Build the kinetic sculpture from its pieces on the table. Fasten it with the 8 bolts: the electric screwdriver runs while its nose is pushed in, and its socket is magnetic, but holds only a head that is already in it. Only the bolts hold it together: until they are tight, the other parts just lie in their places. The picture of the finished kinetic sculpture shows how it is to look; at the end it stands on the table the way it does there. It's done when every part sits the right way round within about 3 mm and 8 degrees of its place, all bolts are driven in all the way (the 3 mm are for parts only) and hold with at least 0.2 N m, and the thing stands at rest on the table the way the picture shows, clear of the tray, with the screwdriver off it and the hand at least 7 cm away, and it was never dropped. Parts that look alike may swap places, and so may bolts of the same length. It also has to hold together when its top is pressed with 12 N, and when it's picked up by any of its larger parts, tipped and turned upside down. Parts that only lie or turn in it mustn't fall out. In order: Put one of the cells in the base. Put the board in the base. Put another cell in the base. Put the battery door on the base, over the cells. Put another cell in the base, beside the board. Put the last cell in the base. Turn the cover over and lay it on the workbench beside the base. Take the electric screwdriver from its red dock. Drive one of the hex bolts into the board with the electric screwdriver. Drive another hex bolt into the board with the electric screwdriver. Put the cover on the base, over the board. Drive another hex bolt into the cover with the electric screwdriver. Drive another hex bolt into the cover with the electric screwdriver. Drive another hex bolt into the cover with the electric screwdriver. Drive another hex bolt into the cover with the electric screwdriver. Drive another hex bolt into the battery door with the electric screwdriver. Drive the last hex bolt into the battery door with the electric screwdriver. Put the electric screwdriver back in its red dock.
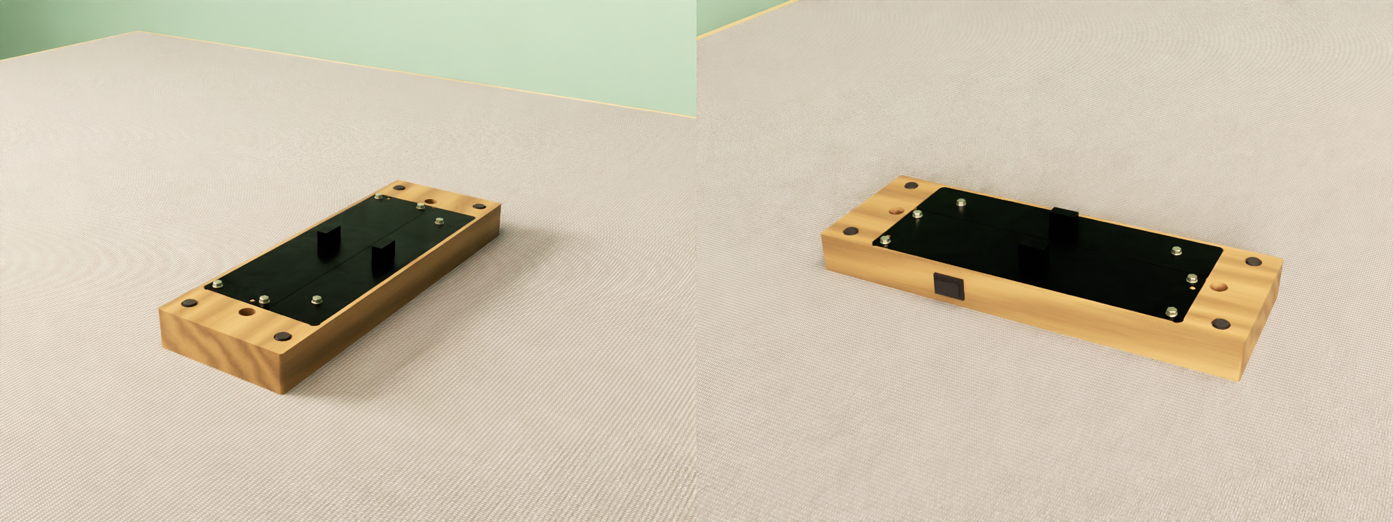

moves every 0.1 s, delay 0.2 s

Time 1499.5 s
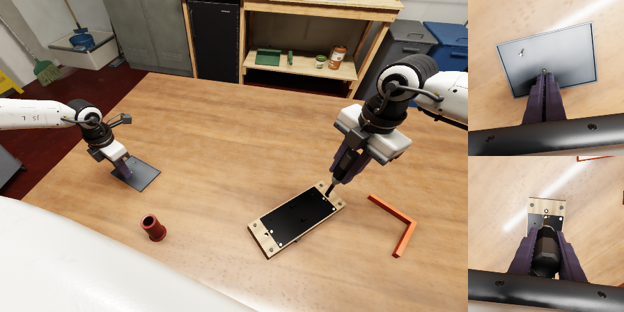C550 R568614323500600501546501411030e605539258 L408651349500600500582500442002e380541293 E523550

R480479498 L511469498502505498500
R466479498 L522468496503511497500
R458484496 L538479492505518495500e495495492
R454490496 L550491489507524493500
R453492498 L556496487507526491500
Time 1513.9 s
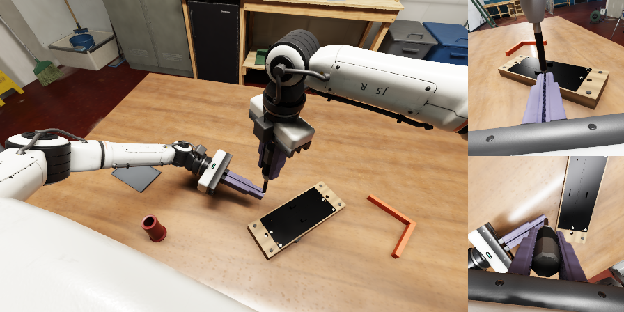C550 R521605320500600501557501418030e579535273 L521635321590524463462500408002e412576307 E523550

R501502499500474500500
R502501499500474499500
R502501500500474499500
R502502500500474499500
R501502500500474500500
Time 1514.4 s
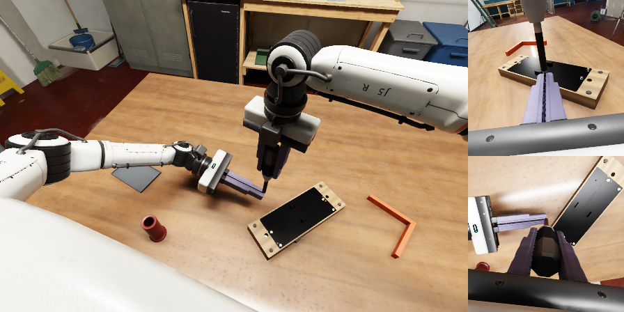C550 R521605320499600501588501453030e580535273 L521635321590524463462500408002e412576307 E523550

R501502500500474500500
R500502500500474500500
R500501500500473500500
R501501499500474500500
R501501499500476500500
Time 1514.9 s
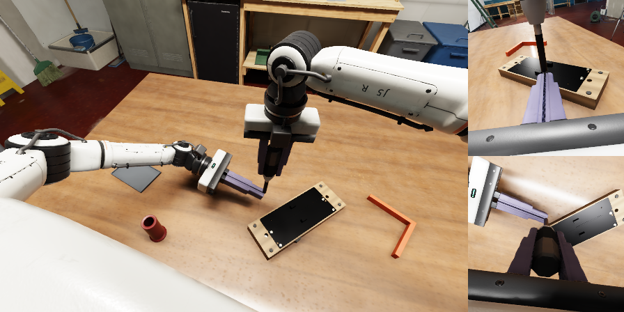C550 R521605320499600500600501500030e580535273 L521635321590524463461500408001e412576307 E523550

R501501500500481500500
R501501500500487500500
R500501500500494500500
R500500500500500500500
R500500500500506499500
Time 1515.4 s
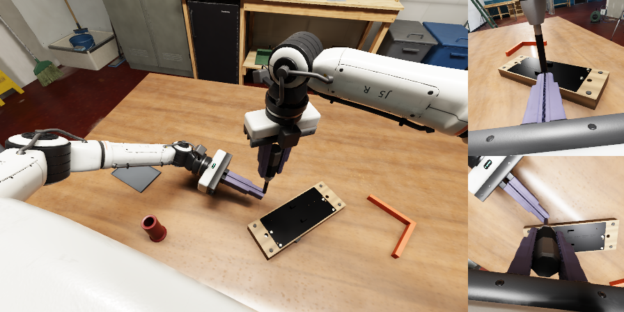C550 R522606320499600500595501530030e580536273 L521635321590524463461500408001e412576307 E523550

R500500500500510500500
R500500499500511500500
R500500499500509500500
R500500499500505500500
hold
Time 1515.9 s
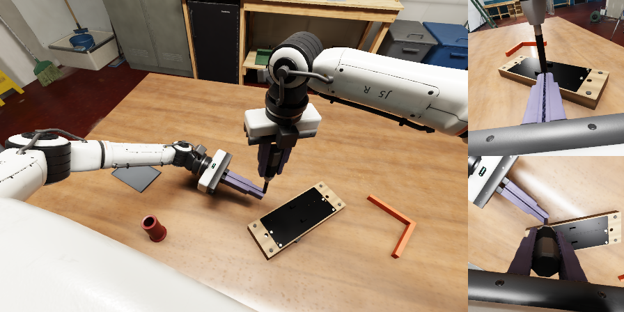C550 R522606320499600500599501516030e580536273 L521635321590524462461500408002e412576307 E523550

hold
hold
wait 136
L500499500500500500514
L500499500500500500507
hold
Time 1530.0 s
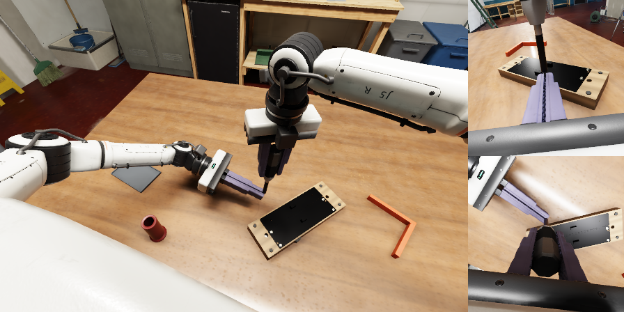C550 R522606320499600501599501514030e580536273 L521635321590524463461500408002e412576307 E523550

hold
R500497500
R500493500
R501491500
R501491500
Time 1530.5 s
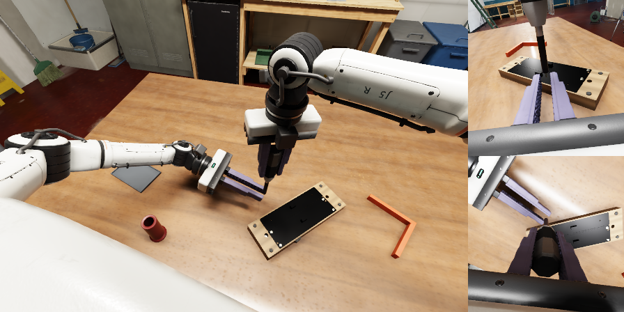C550 R522605320499600500599501514030e580535273 L521634321590524463461500408016e412576307 E523550

R501493500 L500502497501500501500
L500503491502500505500
R501499497 L499505481504501510500
R502502490 L499508469507501517500
R505506481 L499508462508500520500e490464512
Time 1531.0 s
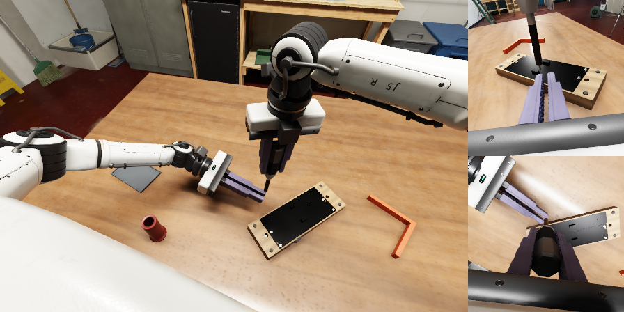C550 R522603319499600500599501514030e581534272 L521636317587532463461500408007e409573308 E523550

R510510473 L499506463508500519500
R512514472499500500500 L498507471507500516500
R509519480 L499512482504500510500
R504520489 L499514492501500505500
R500516497 L499512497
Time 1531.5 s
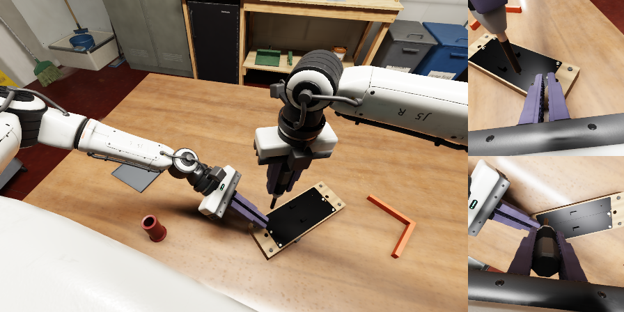C550 R526609308499600500599501514030e590537269 L520641300574560470461500408007e409557315 E523550

R500510499 L500508500
R500504500 L501505500
L501504500
hold
hold
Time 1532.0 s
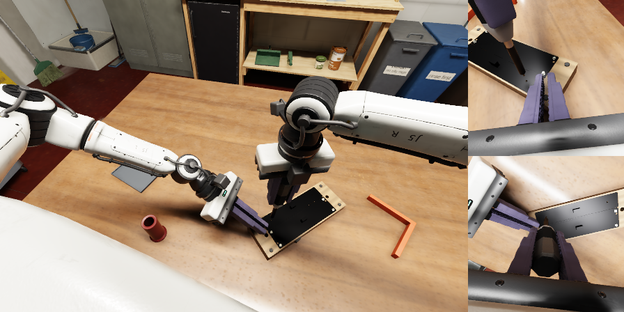C550 R527615307499600500599501514030e591540268 L521644300573561469461500408007e411558315 E523550

hold
hold
hold
hold
hold
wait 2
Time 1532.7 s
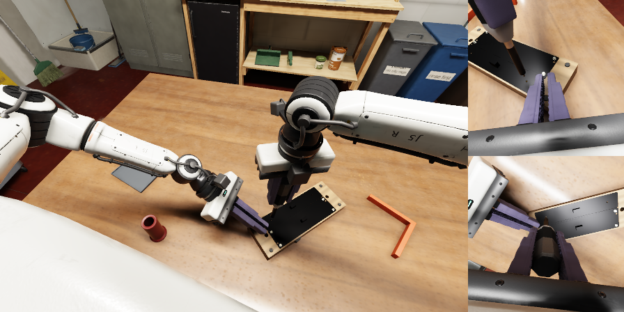C550 R527615307499600500599501514030e591540268 L521644300573561469461500408007e411559315 E523550

hold
hold
hold
hold
hold
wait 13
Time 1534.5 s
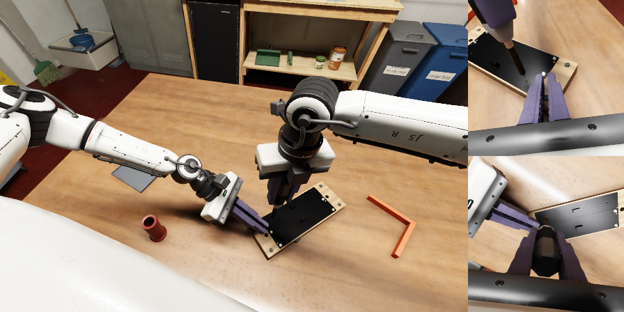C550 R527615307499600500599501514030e591540268 L521644300573561469461500408007e411559315 E523550

hold
hold
hold
hold
hold
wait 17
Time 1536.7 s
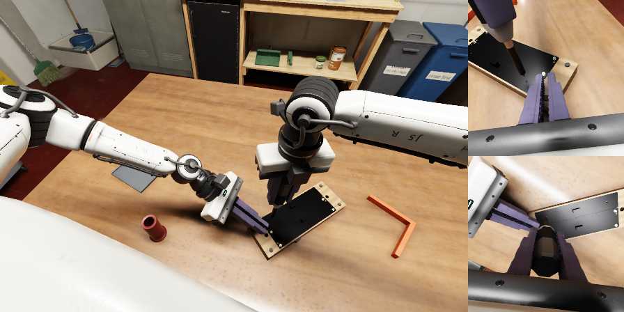C550 R527615307499600500599501514030e591540268 L521644300573561469461500408007e411559315 E523550

hold
hold
hold
hold
hold
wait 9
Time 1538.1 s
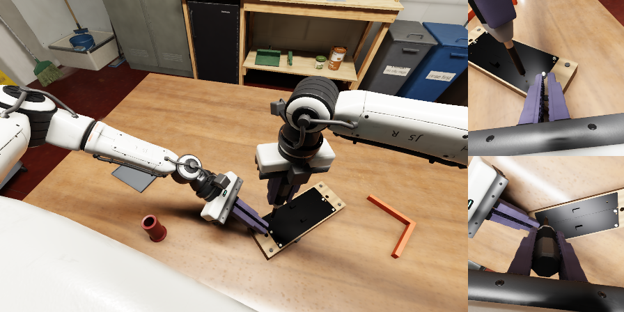C550 R527615307499600500599501514030e591540268 L521644300573561469461500408007e411559315 E523550

hold
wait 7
R500502500
R499507500
R499510500
R499509500
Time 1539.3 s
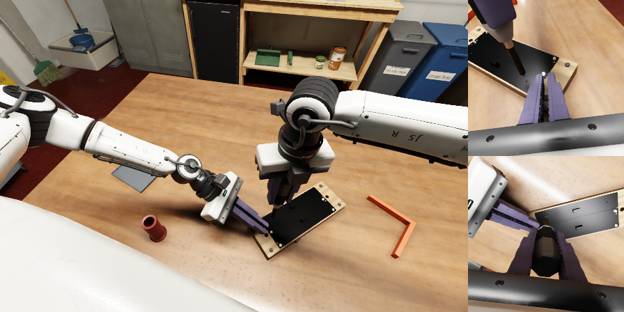C550 R527615307499600500599501514030e591541268 L521644300573561469461500408007e411559315 E523550

R500506500
R500503501
R501501501
R500502500
R500502500
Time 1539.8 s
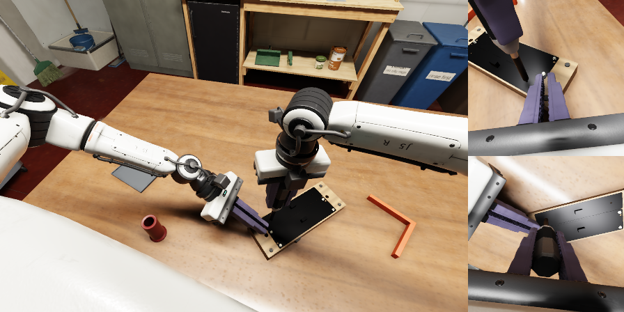C550 R527619307499600500599501514030e590542269 L521644300573561469461500408007e411559315 E523550

hold
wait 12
R500500500
R500501500
R500502500
R500503500
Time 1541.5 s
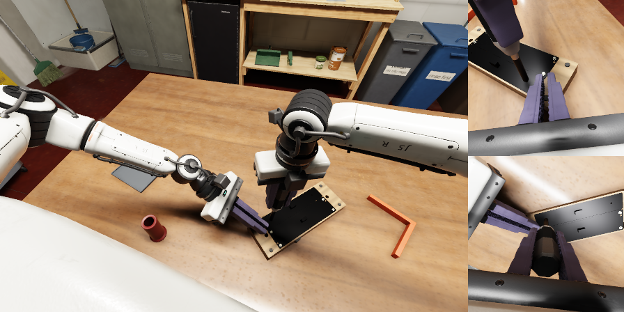C550 R527620307499600500599501514030e590543268 L521644300573561469461500408007e411559315 E523550

R500504500
R500505500
R500506500
R500507500
R500508500
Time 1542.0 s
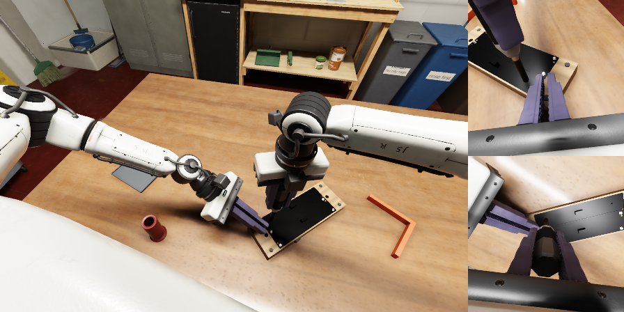C550 R527621307499600500599501514030e590543269 L521644300573561469461500408007e411559315 E523550

R499508500
hold
hold
R500508500
hold
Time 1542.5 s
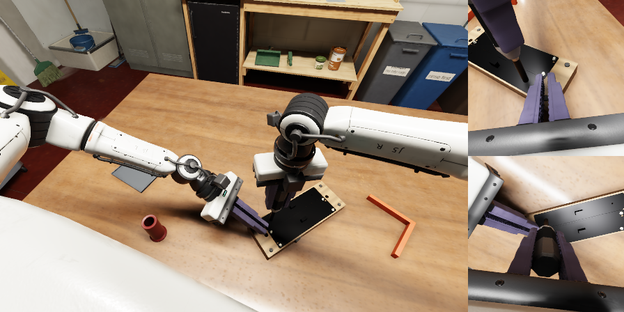C550 R526621307500600500599500514030e590544269 L521644300573561469461500408007e411559316 E523550

hold
hold
hold
hold
hold
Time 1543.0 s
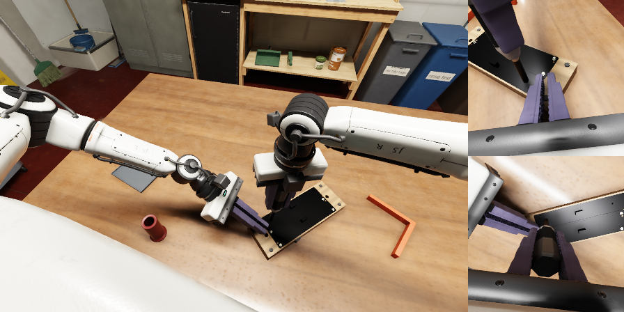C550 R526622307500600500599500514030e590544269 L521644300573561469461500408007e411559316 E523550

hold
hold
hold
hold
hold
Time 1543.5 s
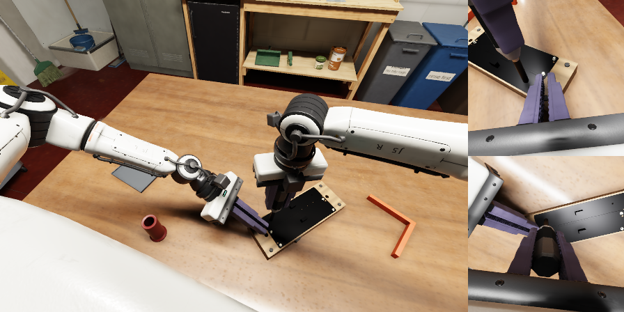C550 R526622307500600500599500514030e590544269 L521644300573561469461500408007e411559316 E523550

hold
hold
hold
hold
hold
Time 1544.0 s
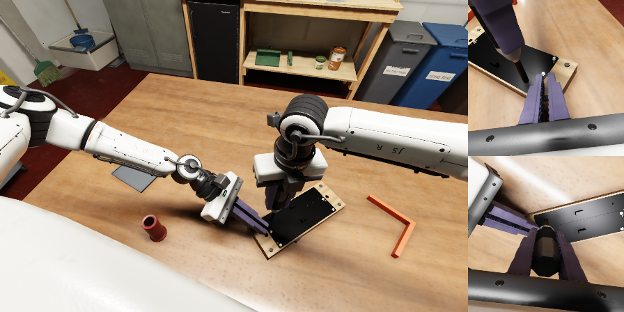C550 R526622307500600500599500514030e590544269 L521644300573561469461500408007e411559316 E523550

hold
hold
hold
hold
hold
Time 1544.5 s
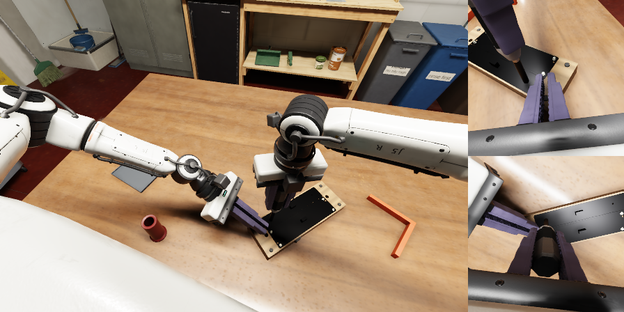C550 R526622307500600500599500514030e590544269 L521644300573561469461500408007e411559316 E523550

hold
hold
hold
hold
hold
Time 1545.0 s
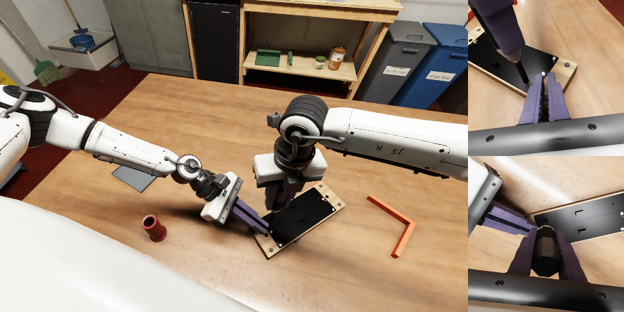C550 R526622307500600500599500514030e590544269 L521644300573561469461500408007e411559316 E523550

hold
hold
hold
hold
hold
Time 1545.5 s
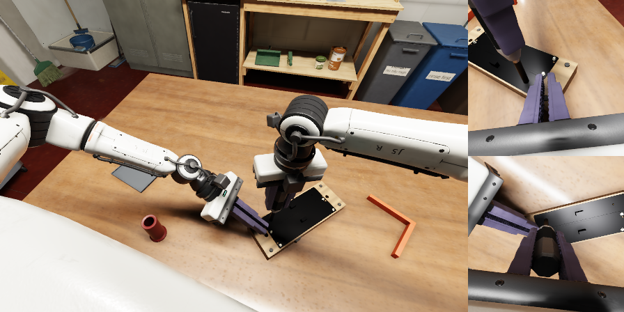C550 R526622307500600500599500514030e590544269 L521644300573561469461500408007e411559316 E523550

hold
hold
hold
hold
hold
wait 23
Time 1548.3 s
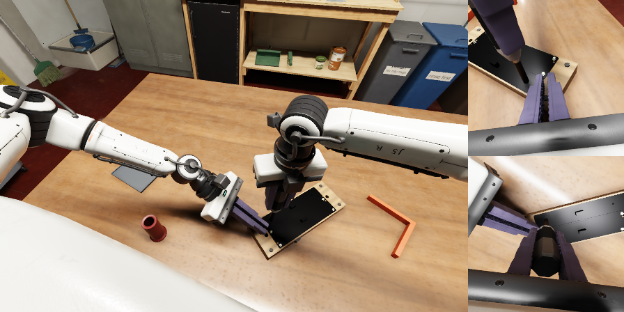C550 R526622307500600500599500514030e590544269 L521644300573561469461500408007e411559316 E523550

hold
hold
hold
hold
hold
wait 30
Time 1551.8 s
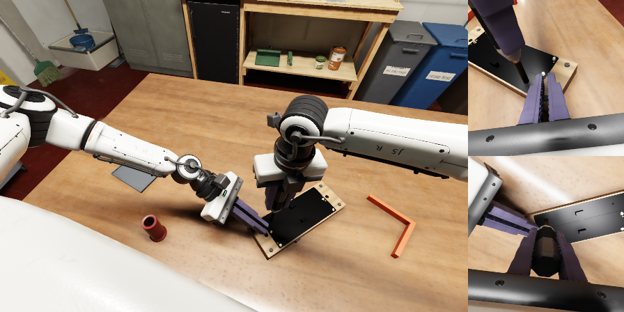C550 R526622307500600500599500514030e590544269 L521644300573561469461500408007e411559316 E523550

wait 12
R499503499
R499501499
R500498499
R500495500
R500491500
R499485500
R500485500 L497500500
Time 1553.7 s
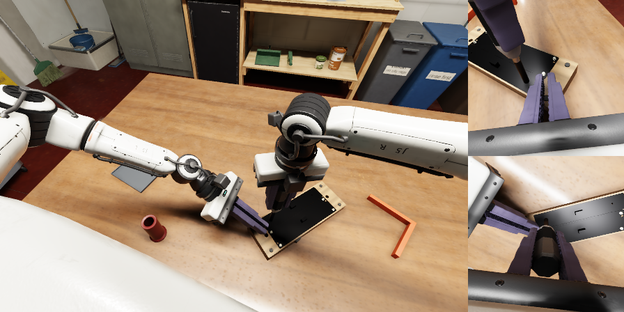C550 R526620306499600500599501514030e590543268 L521644300573561469461500408007e411558315 E523550

R501488500 L495493501
R501492500 L489480504
L480470508501500500505
L470474514502499503500
L463485519503496508500
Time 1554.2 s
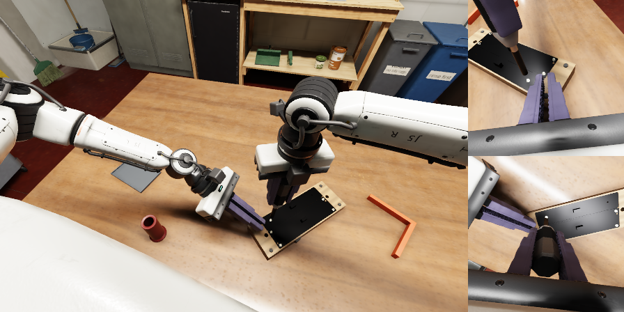C550 R526615306499600500599501514030e591540268 L516636302573562470461500408007e405552314 E523550

L460493523503494511500
L458496526504493513505e477480485
L455498527504492514500e474490480
L453498527503492514500e474497477
Re499496500 L453499528503492514500
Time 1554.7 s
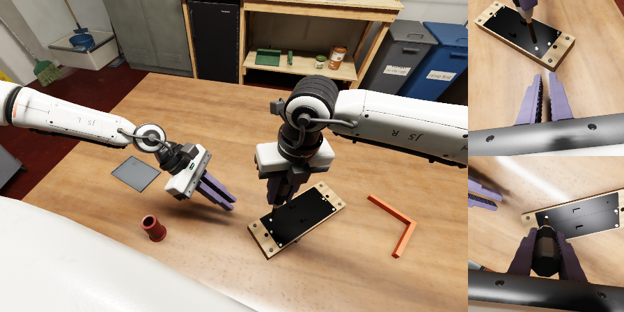C550 R526613306499600500599501514030e591539268 L494630314562577482472500404012e391538306 E523550

L453501529503492514500e485496484
Re499497500 L453502529502491514503
L452503528502491514500e488501486
L453502527502491513494
L452505525501490513500
